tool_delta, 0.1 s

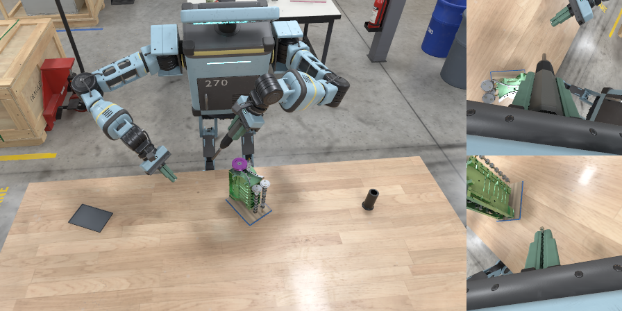R -235 1013 856, 62 74 -28, -62 23 -75, 2. L -1 788 867, -50 87 4, -36 -25 90, 31. Base. Camera 1191, 0 72 69, 100 0 0

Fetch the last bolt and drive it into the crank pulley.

R532459511514506474498 L500500500500500500469
